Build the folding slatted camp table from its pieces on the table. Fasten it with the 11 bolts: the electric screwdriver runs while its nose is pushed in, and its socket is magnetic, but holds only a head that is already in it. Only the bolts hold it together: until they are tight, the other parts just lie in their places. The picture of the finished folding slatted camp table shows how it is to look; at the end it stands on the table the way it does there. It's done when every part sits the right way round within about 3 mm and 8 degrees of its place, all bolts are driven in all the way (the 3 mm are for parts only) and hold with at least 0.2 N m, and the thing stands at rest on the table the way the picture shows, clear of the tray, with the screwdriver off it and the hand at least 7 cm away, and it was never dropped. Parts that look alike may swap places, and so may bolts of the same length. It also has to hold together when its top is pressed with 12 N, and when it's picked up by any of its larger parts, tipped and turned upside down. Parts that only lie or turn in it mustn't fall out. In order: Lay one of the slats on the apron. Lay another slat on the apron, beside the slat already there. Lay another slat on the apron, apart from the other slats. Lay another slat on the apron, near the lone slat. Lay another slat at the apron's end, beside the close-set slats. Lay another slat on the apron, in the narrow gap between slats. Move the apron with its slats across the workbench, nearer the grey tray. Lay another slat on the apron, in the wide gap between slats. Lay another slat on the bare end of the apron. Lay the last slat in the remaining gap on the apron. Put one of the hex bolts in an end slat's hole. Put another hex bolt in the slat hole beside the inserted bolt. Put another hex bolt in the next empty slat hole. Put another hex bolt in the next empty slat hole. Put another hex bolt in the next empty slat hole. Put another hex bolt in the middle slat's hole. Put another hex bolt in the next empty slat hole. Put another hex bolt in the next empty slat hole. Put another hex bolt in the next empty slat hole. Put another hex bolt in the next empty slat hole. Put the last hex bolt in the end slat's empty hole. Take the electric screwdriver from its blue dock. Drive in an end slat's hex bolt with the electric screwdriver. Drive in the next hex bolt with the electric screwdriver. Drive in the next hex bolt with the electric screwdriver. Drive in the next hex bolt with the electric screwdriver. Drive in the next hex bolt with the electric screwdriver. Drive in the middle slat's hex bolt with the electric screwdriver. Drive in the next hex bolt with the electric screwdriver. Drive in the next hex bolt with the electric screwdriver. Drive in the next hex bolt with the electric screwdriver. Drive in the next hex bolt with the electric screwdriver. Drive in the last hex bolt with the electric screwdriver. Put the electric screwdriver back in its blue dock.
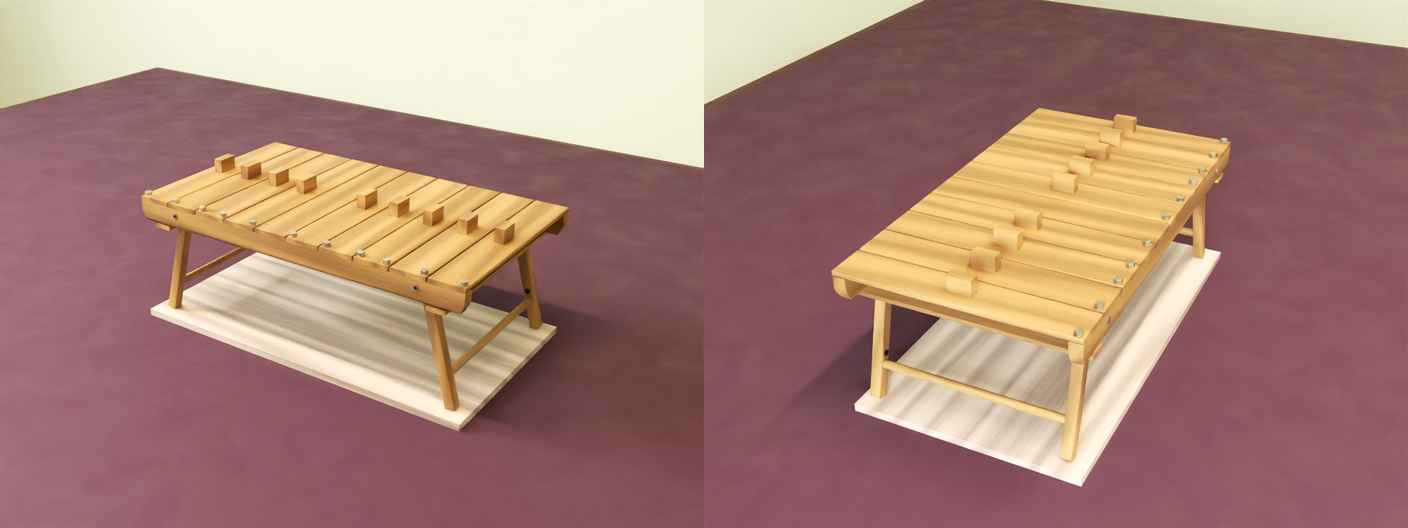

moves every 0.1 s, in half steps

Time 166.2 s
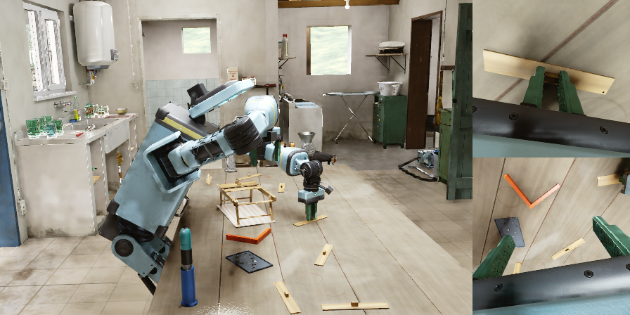C512 R525592666500600499576501565110e503554594 L573663705500600500420500440017e523595762

hold
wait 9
L499494502
L499480502
L499458502
L496432503
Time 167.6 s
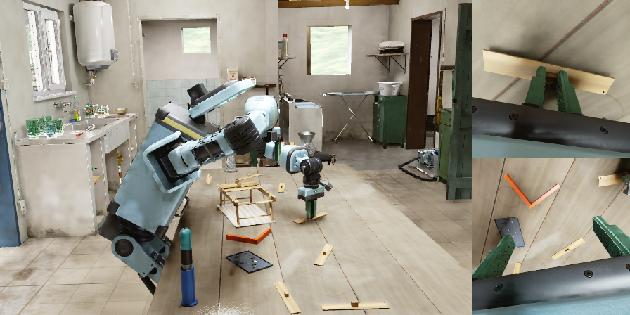C512 R525592666500600499576501565110e503554594 L573660705500600500420500440017e524593763

L492414503500502500500
L488404503e505442518
L480404504500502500500
L471404506502504501500
L451420510501508503500
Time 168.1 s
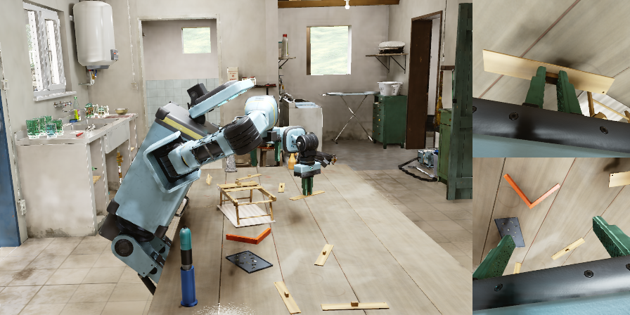C512 R525592666500600499576501565110e503554594 L569633707501600500418501442017e525578770

L428444516499512502500
L412470522499514502500
L403490526501514503500
L400502527501514503500
L397504526500514500500
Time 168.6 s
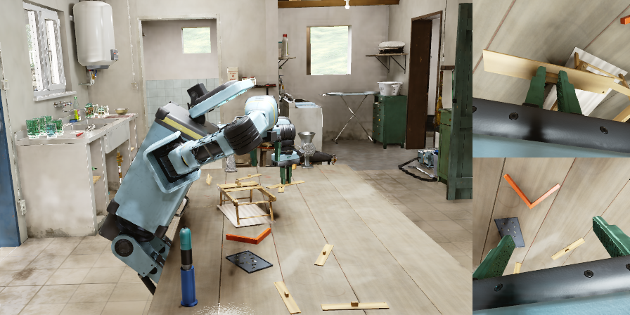C512 R525592666500600499576501565110e503554594 L545625713501600500412501453017e523573786

L397502524500514500500e489492546
L397498524501514503500
L399498525501514503500
L402500524499514502500
L414510521501512503500
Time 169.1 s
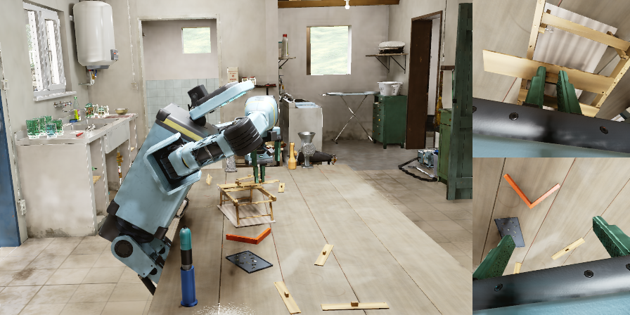C512 R525592666500600499576500565110e503555595 L518625720501600500406501465017e520572797

L435520515501510503500
L461528508
L483528503499502502500
L496520500
L498510499
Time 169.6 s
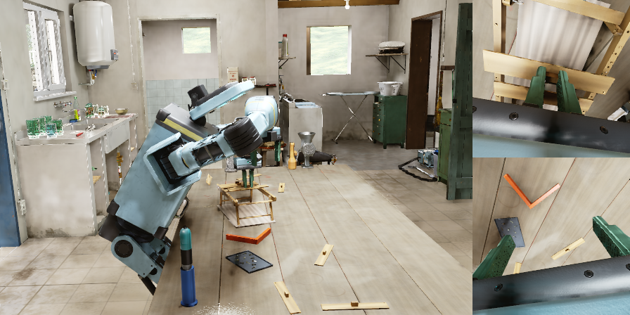C512 R525592666500600499576501565110e503555595 L508631723500600500405500470017e520575798

hold
L500500500
hold
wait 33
L498506499
L499514497
